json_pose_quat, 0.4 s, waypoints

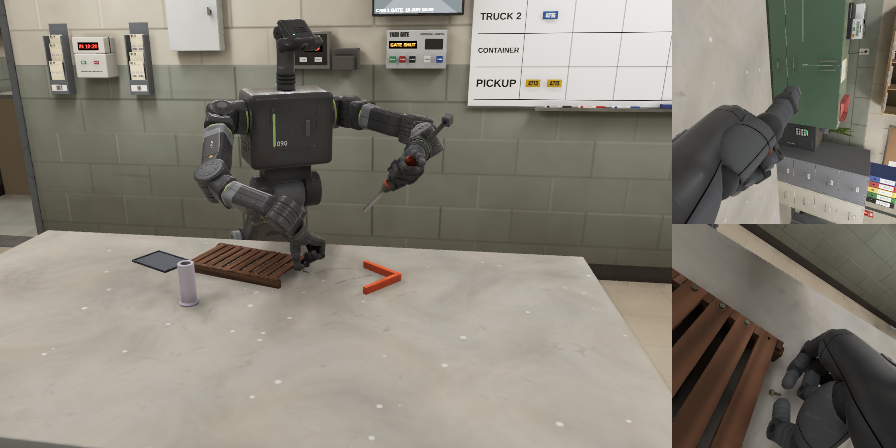R 522 -121 14, -3 4 -100, -63 77 6, 3, tips 18 34 107, 18 60 108, 7 43 74, -10 40 66, -21 39 59. L 759 3 351, 21 -94 27, -79 0 62, 0, tips 67 -94 79, 22 -45 76, 5 -40 72, -12 -40 71, -30 -51 77. Base. Camera 1905 -591 618, -88 36 -31, 38 93 -1
{"right": {"position": [0.522, -0.121, 0.014], "rotation": [0.009, 0.335, -0.942, -0.027], "gripper": 0.003, "thumb": [0.018, 0.034, 0.107], "index": [0.018, 0.060, 0.108], "middle": [0.007, 0.043, 0.074], "ring": [-0.010, 0.040, 0.066], "little": [-0.021, 0.039, 0.059]}, "left": {"position": [0.759, 0.003, 0.351], "rotation": [0.681, 0.573, -0.193, 0.414], "gripper": 0.000, "thumb": [0.067, -0.094, 0.079], "index": [0.022, -0.045, 0.076], "middle": [0.005, -0.040, 0.072], "ring": [-0.012, -0.040, 0.071], "little": [-0.030, -0.051, 0.077]}, "base": [0.000, 0.000, 0.000]}

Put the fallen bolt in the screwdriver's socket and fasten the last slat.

{"right": {"position": [0.519, -0.117, 0.005], "little": [-0.021, 0.040, 0.060]}, "left": {"rotation": [0.680, 0.574, -0.193, 0.413], "thumb": [0.065, -0.096, 0.079], "index": [0.022, -0.046, 0.073], "middle": [0.005, -0.041, 0.068], "ring": [-0.012, -0.040, 0.069], "little": [-0.029, -0.050, 0.076]}}
